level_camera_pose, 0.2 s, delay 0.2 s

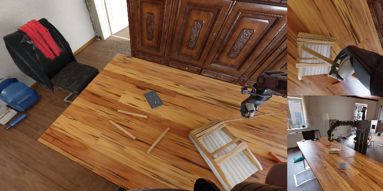R 473 531 264, -6 67 -74, 24 73 64, 4, tips 15 27 90, 15 49 92, 6 38 53, -8 36 47, -18 35 43. Base. Head -4 53. Camera 783, 0 80 60, 100 0 0
R618633316494567426524573564004t500500500i500500500m500500500r500500500l500500500 B500500500 E500500

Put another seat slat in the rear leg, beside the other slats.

R620635313559539429497589546000t500507497i501494497r500500501
